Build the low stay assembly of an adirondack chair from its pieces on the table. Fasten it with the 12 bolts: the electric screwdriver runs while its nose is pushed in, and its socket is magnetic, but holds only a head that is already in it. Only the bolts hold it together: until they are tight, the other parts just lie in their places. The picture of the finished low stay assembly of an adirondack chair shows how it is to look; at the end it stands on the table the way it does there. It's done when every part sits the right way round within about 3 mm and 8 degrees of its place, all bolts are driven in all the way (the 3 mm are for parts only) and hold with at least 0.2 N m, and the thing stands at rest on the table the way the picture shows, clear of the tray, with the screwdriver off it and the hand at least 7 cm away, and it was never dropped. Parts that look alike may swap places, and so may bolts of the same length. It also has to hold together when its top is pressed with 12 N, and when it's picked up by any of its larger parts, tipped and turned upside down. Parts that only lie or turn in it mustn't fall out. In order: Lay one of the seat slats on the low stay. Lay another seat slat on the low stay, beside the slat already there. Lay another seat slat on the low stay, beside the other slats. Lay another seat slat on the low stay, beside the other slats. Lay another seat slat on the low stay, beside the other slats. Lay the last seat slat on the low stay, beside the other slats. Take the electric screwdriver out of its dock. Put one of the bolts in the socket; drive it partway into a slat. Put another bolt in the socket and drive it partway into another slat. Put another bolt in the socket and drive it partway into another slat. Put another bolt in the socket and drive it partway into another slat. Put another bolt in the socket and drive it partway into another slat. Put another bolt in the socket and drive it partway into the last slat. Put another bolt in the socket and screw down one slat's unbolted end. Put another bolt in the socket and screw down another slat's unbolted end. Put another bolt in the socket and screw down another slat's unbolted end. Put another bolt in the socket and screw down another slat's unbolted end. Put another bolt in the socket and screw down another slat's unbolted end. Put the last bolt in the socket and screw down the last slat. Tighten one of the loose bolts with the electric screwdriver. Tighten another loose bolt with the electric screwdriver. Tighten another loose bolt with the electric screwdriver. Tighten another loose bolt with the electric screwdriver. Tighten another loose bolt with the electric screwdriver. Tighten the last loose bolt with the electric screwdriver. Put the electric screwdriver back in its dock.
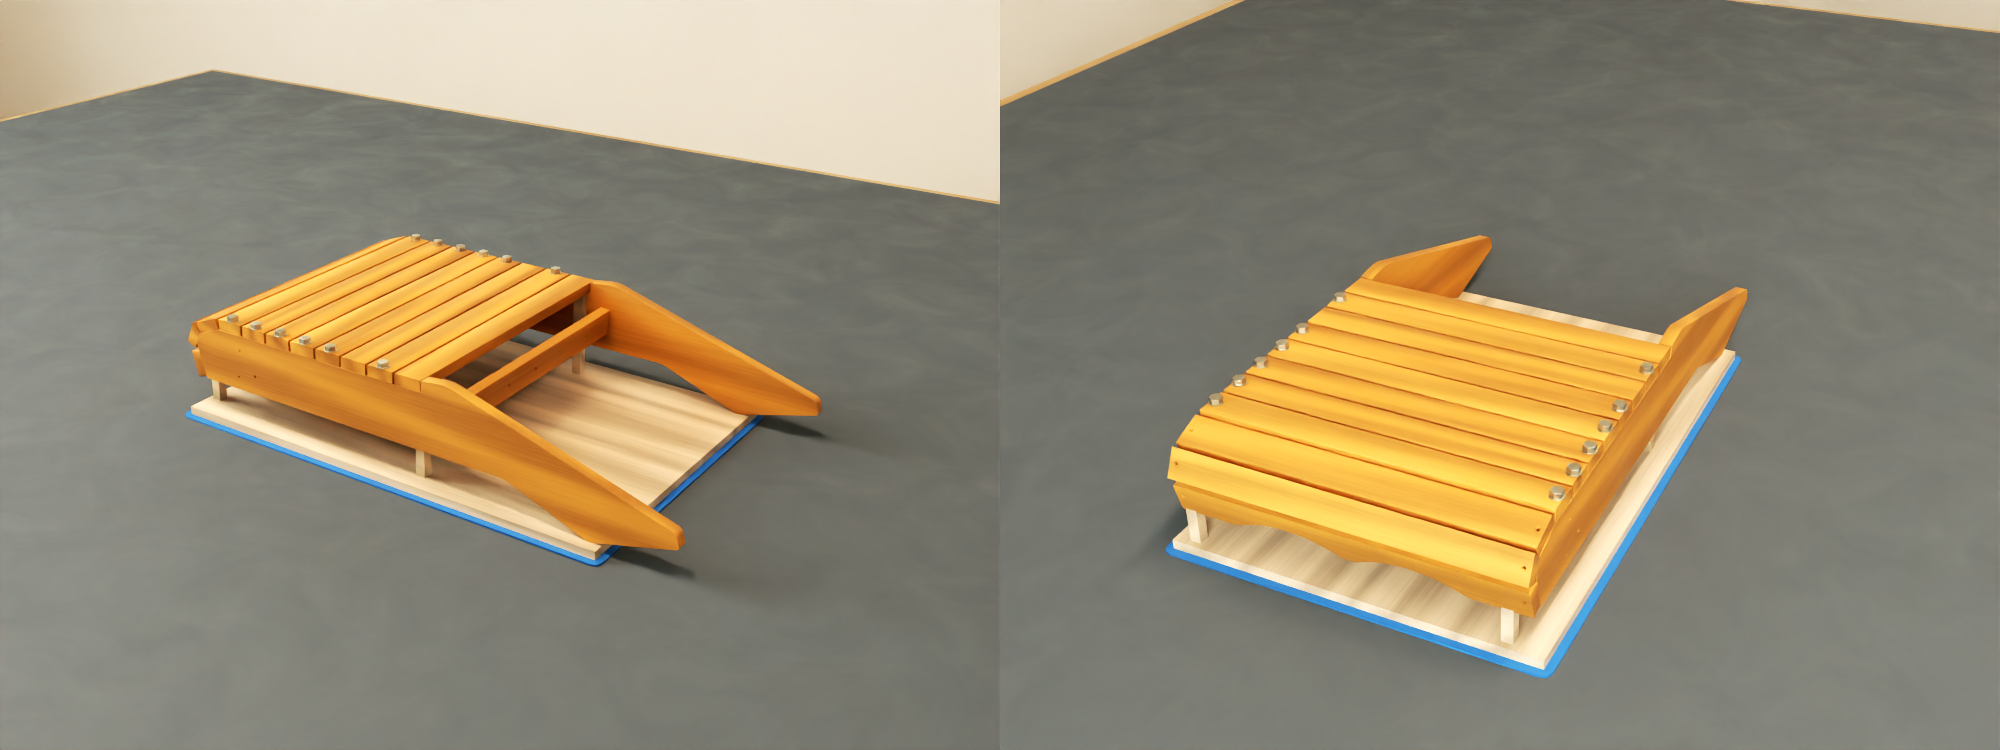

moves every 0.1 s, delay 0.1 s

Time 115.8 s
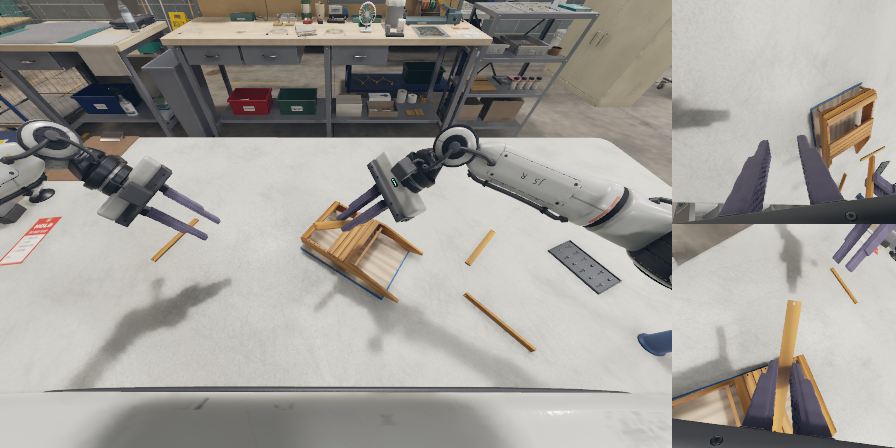C552 R503601328437577500460467585016e607556282 L426604327556583501553463576034e369545253 E500552

R501512513505493487500 L468516512484471511500
R501512513505493487500 L468516511485471511500
R501512513504494487500 L468516511486470510500e504496509
R502512513503493487500 L469516512487470510500
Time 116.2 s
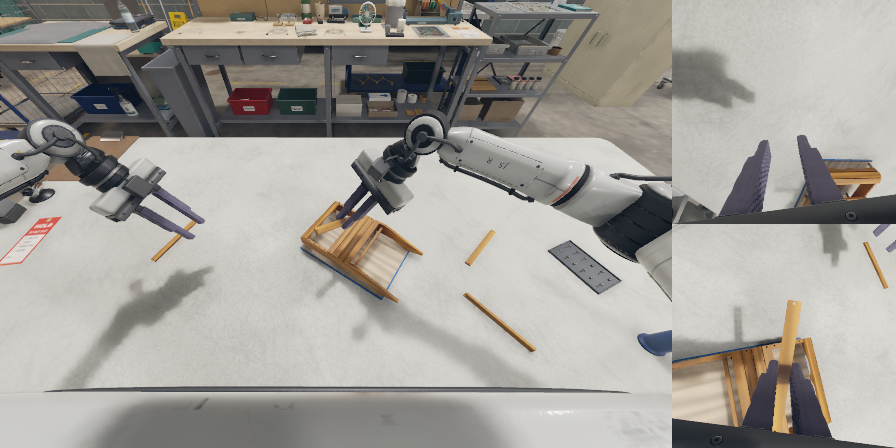C552 R504607334455589500443471577016e595552291 L409613333541591501511494599034e371545258 E500552

R502512513503493487500 L468516512489470511500
R502512512503493487500 L468516511490469511500
R502511513503492487500 L468516511491468511500
R501511513503492487500 L468516511492468511500
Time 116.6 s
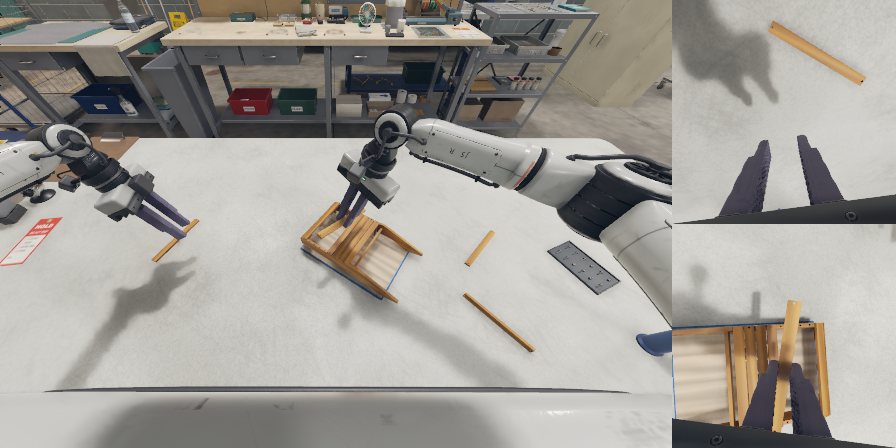C552 R504612339471596500431480570016e586549296 L396620337527596501470508595034e373545261 E500552

R501512513502492487500 L468516512493468511500
R502512512502492487500 L468515512495468511500
R502514511501493488500 L467516512496468511500
R501517510501494489500 L468517512498468510500
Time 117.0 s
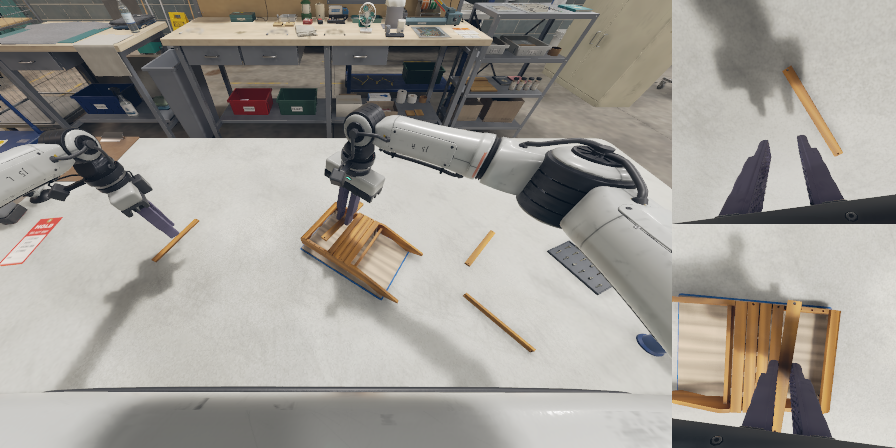C552 R505619345493600500420495559016e569547301 L380628343509600500423507563034e378547269 E500552

R500517507501496493500 L475521510499474508500
R500514502 L483524506499483506500
R501511501 L492521503500491504500
R501508500 L498516500
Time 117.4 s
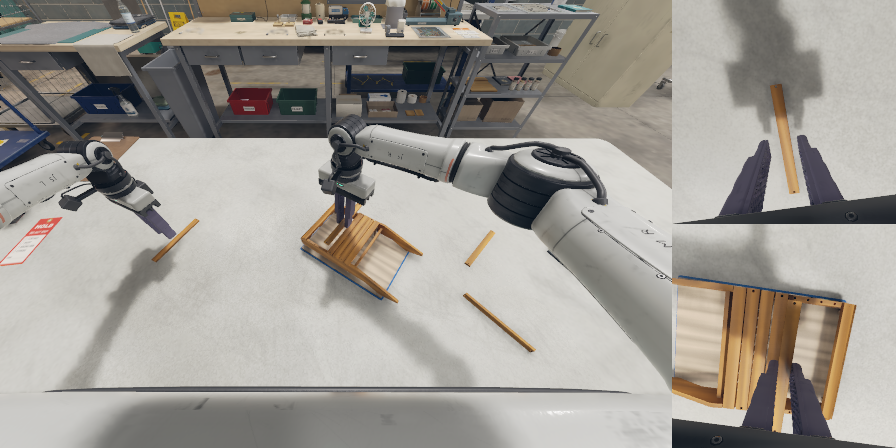C552 R505625347500600501417499556016e563548301 L372636345501600500408501539034e382550273 E500552

R500504500 L499510500
R500502500 L500505500
L501502500
L500501500
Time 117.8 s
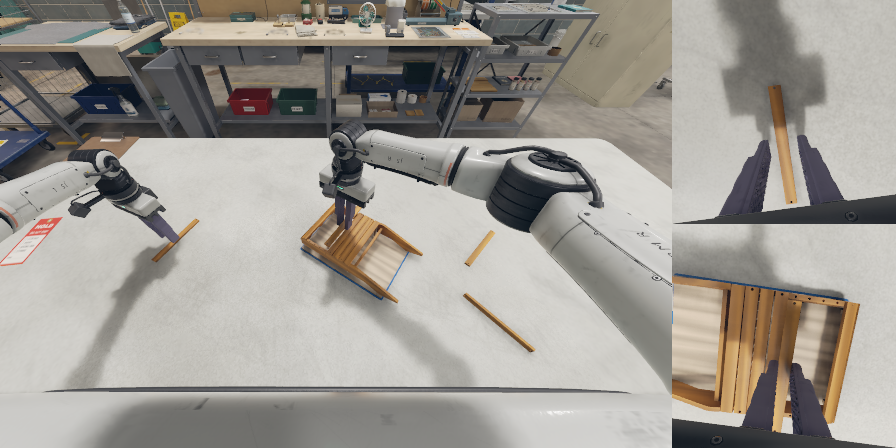C552 R505626347499600501417499556016e563549300 L372640345500600500408500538034e383552274 E500552

hold
hold
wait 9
R499500500
R498501499
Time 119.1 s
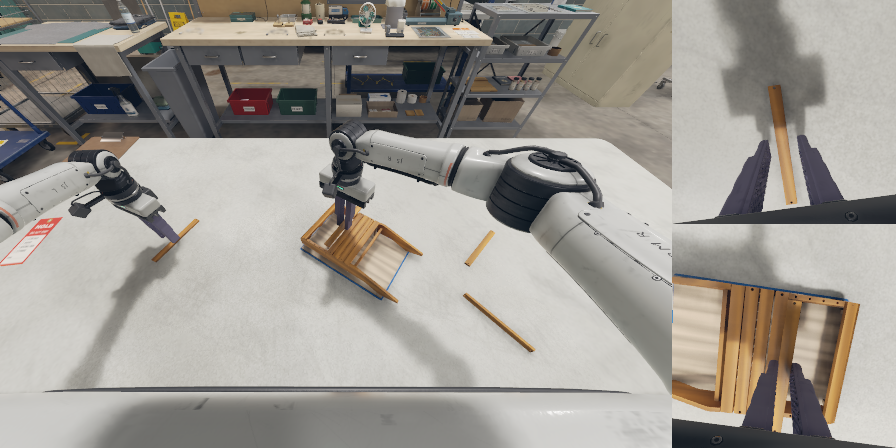C552 R505626347499600501417499556016e563549300 L372640345500600500408500538034e383552274 E500552

R496502497
R496502496
R497502497
R497503498
